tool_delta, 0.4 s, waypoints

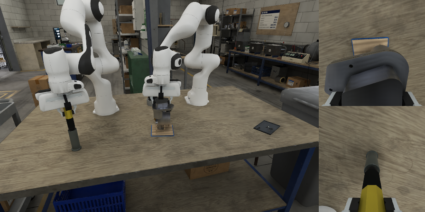R -426 360 754, 1 100 0, -84 1 -54, 30. L 9 373 914, 0 100 -1, -100 0 3, 71. Camera 1325, 0 40 92, 100 1 0

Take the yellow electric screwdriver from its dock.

R499501502499500500470 L499500501500500500509
